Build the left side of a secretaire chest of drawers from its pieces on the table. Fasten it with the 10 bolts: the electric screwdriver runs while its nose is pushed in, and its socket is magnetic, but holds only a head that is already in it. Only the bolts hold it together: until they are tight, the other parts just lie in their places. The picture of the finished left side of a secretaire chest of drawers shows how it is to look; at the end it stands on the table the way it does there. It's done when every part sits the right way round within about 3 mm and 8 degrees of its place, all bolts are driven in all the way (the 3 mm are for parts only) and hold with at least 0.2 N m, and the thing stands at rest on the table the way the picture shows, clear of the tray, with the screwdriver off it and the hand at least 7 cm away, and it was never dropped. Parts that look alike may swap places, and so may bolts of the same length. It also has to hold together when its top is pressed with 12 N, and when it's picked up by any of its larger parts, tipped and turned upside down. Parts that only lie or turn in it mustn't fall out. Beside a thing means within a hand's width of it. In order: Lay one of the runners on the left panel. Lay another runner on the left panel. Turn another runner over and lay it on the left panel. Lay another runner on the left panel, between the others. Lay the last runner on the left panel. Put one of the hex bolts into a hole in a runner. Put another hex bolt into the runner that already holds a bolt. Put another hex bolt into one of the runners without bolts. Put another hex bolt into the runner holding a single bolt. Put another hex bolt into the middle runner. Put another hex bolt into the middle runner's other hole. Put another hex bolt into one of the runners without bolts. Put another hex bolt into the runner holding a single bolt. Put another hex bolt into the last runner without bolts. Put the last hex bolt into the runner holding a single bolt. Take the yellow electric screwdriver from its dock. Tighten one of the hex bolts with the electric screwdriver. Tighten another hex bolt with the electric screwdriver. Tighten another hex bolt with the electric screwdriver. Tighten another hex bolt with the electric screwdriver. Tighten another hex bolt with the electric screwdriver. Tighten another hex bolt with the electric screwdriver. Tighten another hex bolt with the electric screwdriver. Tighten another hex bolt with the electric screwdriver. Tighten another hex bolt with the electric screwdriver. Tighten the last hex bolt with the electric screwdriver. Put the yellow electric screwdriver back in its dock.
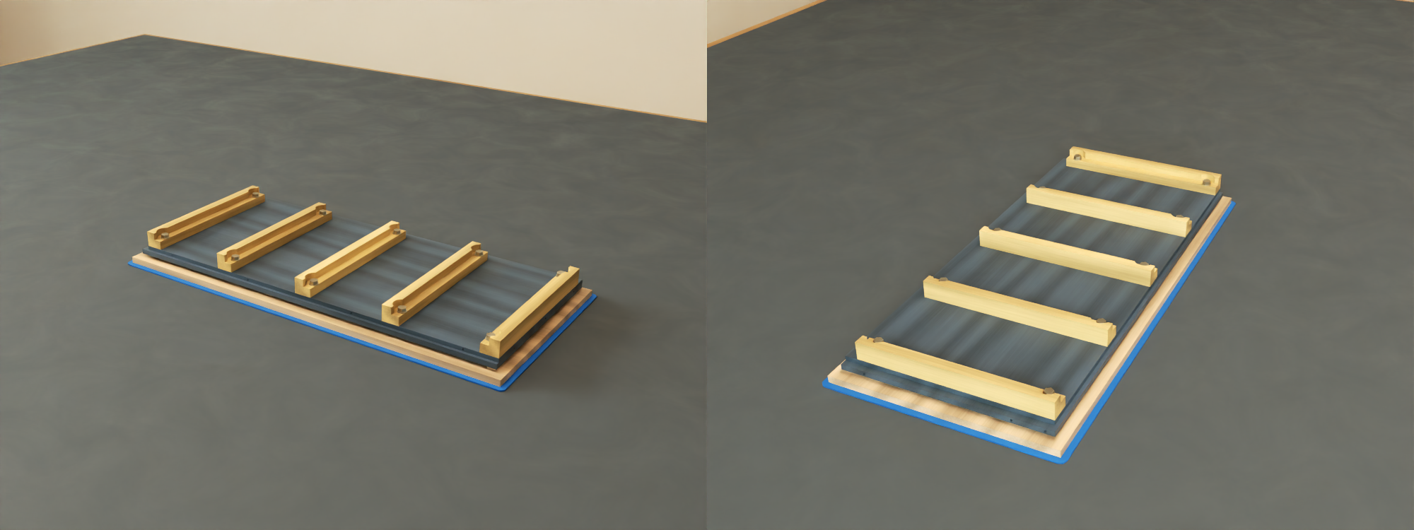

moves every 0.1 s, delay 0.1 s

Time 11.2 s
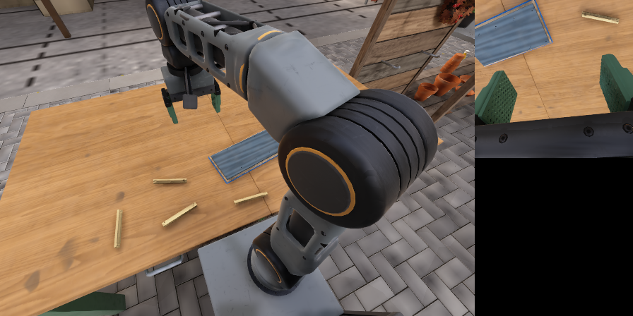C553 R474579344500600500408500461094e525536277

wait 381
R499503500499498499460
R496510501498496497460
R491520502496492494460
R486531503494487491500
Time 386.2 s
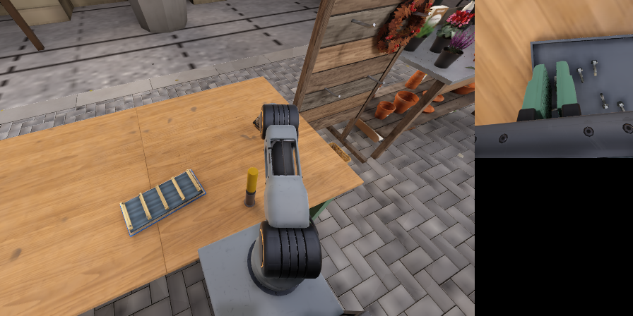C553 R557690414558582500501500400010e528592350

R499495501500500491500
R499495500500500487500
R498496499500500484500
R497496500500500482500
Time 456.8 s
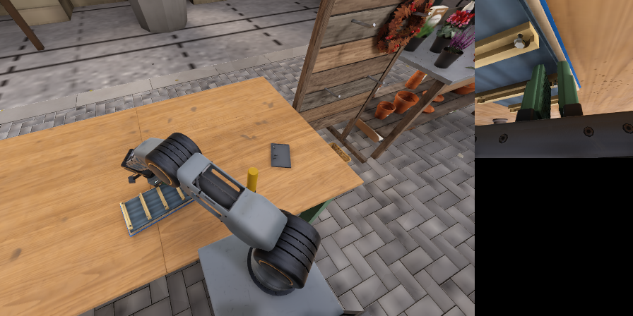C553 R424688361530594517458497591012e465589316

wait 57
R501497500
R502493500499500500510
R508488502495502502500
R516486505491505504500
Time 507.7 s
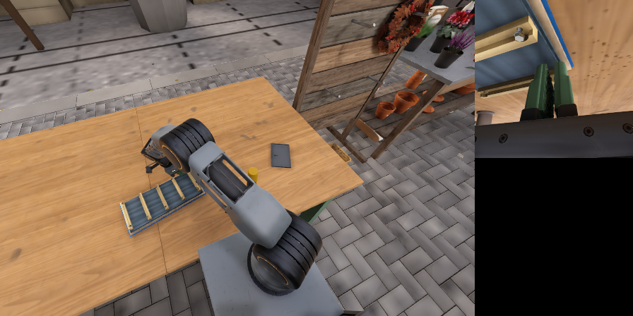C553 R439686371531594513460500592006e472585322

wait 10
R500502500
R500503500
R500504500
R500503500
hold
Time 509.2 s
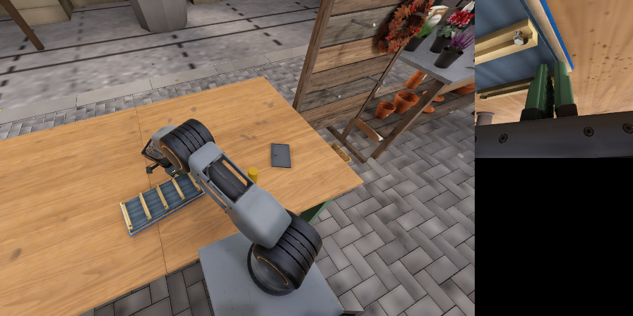C553 R439687371531594513460500592006e472585323

hold
hold
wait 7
R500500500500500499514
R500500500500500499506
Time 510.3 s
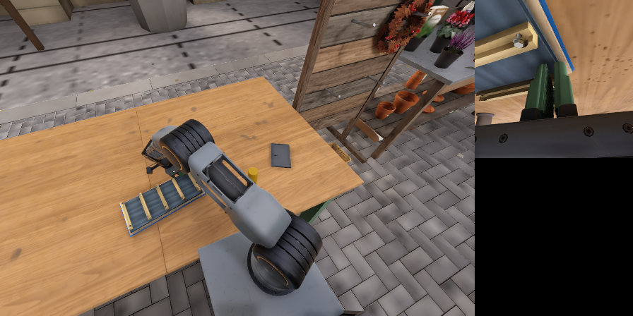C553 R439688371531594513460500592006e472586323

R500500500500500500500
hold
hold
hold
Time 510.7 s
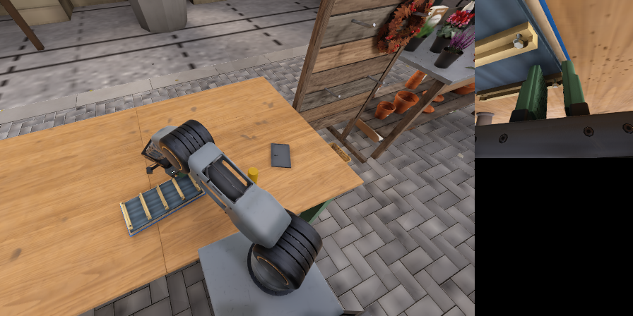C553 R439688371532594513460501592020e472586323

hold
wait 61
R501498500
R501494500
R504489501498497499510
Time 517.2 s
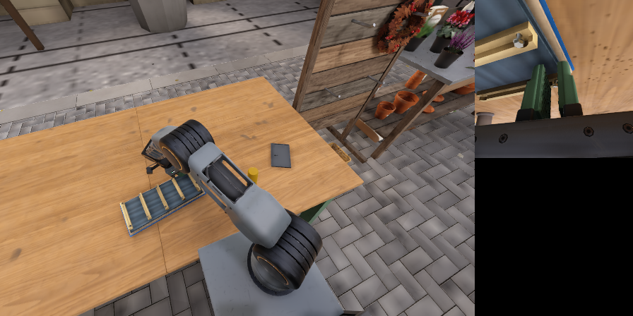C553 R439688371532594513460501592012e472585323

R512486503494493498500
R521486505490488497500
R530490506486482496500
R535493507483479495500
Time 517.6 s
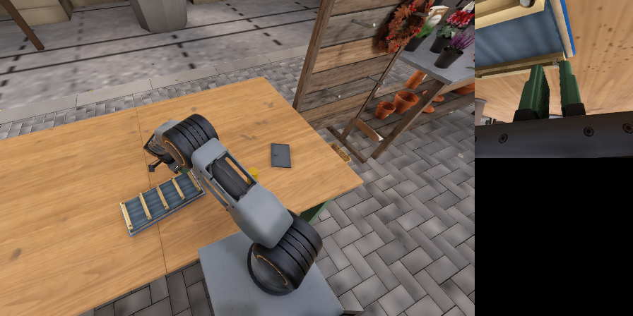C553 R444682373533594509451509587020e475581324

R538496508482478494500
R539496510482477494500
R539497509482476494500
R540497508482476494500
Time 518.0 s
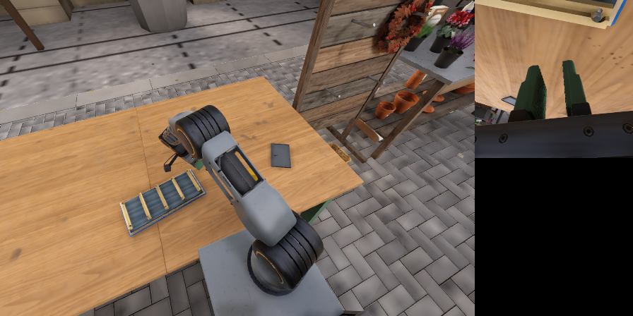C553 R459680376539592497428533561022e481579328

R541498508482476494500
R540498509482477494500
R539499509482477494500
R539499509482477494500
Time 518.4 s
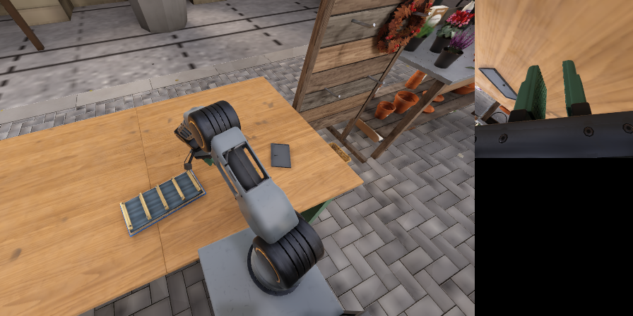C553 R476679380549586489417551522022e487579333

R539499509482476494500
R539499510482476494500
R539499510482477494500
R540500511482477494500
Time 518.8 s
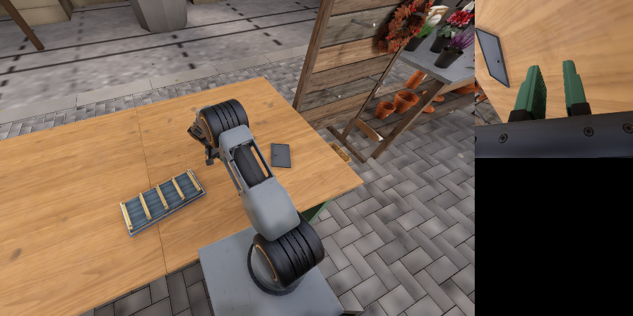C553 R493678384561578486421558479022e492581337

R540501512482476494500
R540501513482476494500
R540501512482476494500
R539501511482476494500
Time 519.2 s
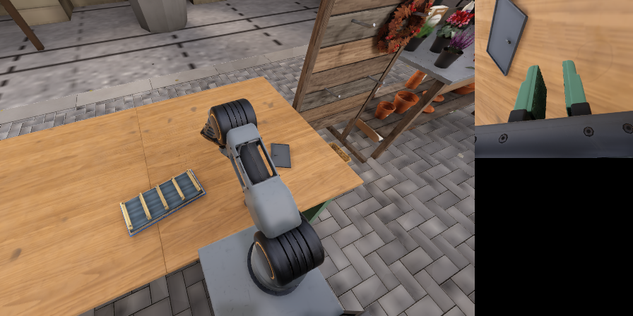C553 R510679389572569489440552439022e498583341

R539502511482476494500
R538503511482477494500
R539504510482476494500
R538504511483476494500
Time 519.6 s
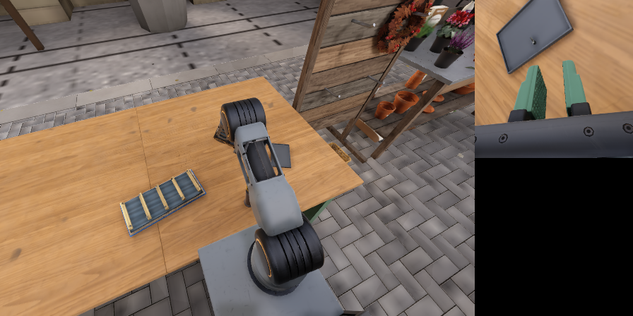C553 R527680394580561497470535411022e504584344

R538503512483476494500
R535504512483478495500
R529506510486481495500
R522508508490485496500
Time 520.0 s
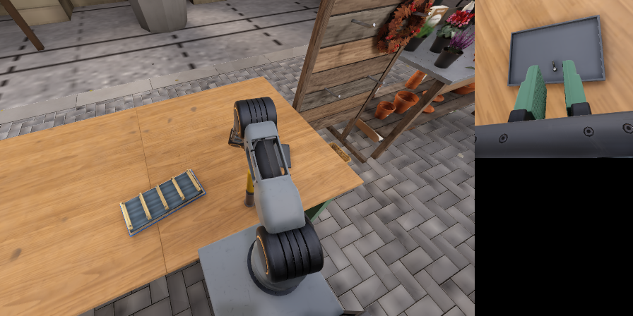C553 R543681399583555510505512401022e512584346

R513509505494491498500
R506508503497496499500
R501507501
R500505500
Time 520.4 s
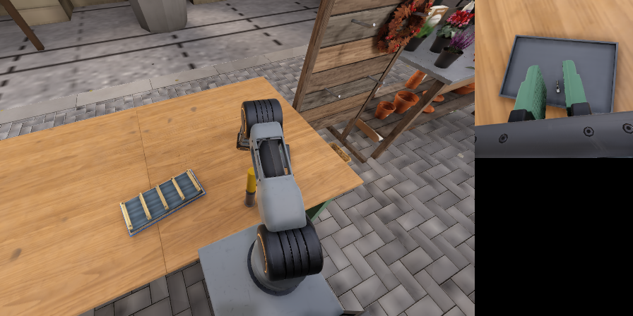C553 R549685401583553517520500402022e515587348

hold
hold
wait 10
R500501500
R500504500
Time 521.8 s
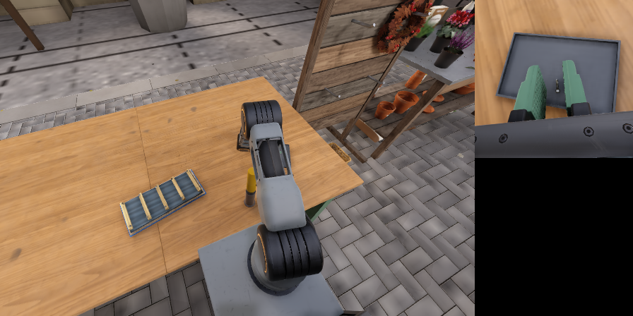C553 R549686401583553517520500402022e515588348

R500506500
R500507500
R500506501
R500504501
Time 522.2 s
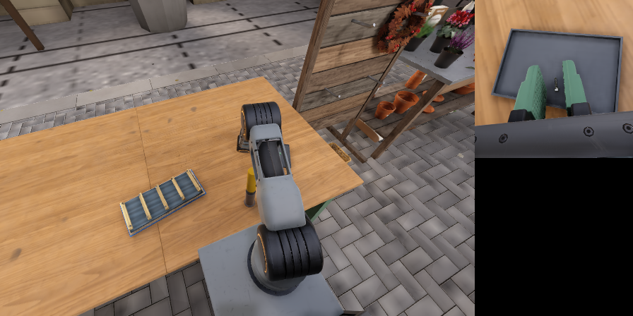C553 R549689401583553517520500402022e515590349

hold
R500500499500500500478
hold
hold
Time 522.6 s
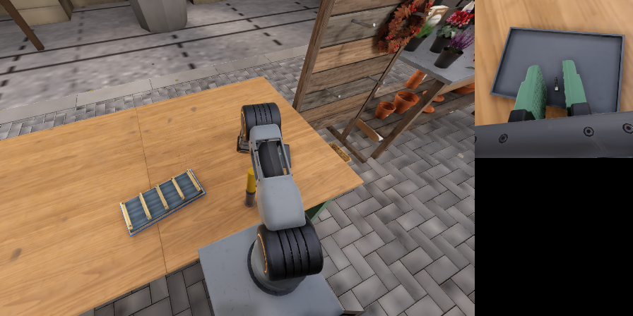C553 R549689401583553517520500402022e515591349

hold
hold
hold
hold
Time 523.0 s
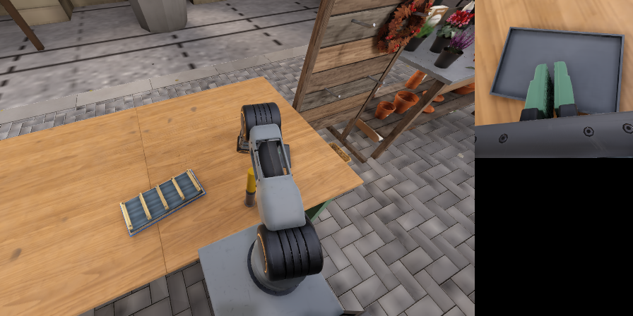C553 R549689401583553517520500402006e515590349

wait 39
R499496500500500501500
R497491499501501501500
R491486496504505502500
R483484493507510504500
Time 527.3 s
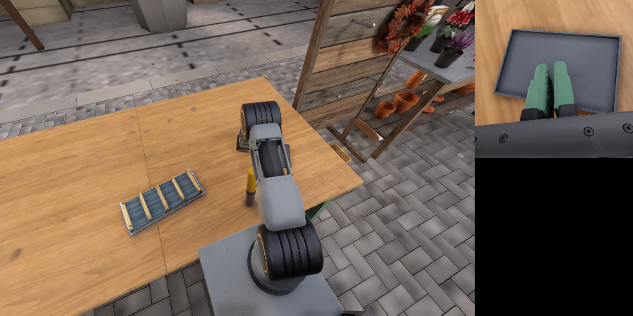C553 R548687401583554517519502402006e515589348

R473486488511515506500
R467489485514520507500
R464492484516522508500
R463493483517523509500
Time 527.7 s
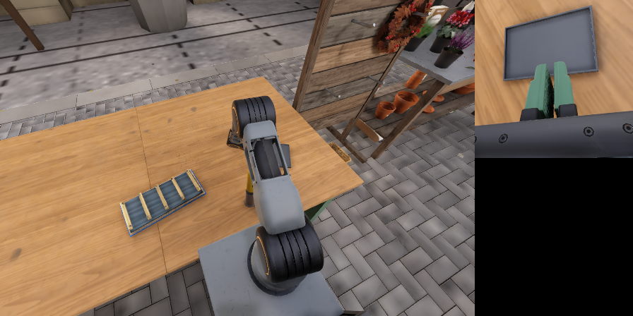C553 R537681395580559507494520402006e510583345

R462494482517523509500
R462496482516523509500
R463497482516523510500
R463498480517523510500
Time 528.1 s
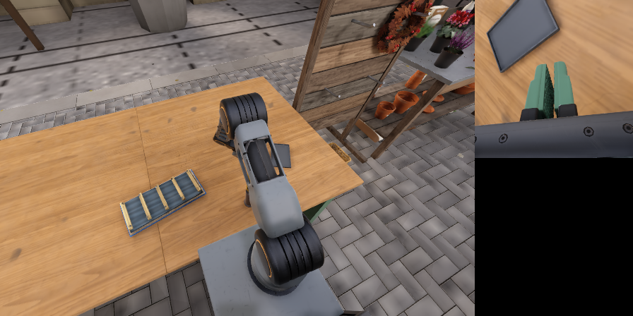C553 R521679388573569497460540418006e503579341

R462498479517523509500
R461499479517523509500
R462499479517523509500
R463499479517523510500
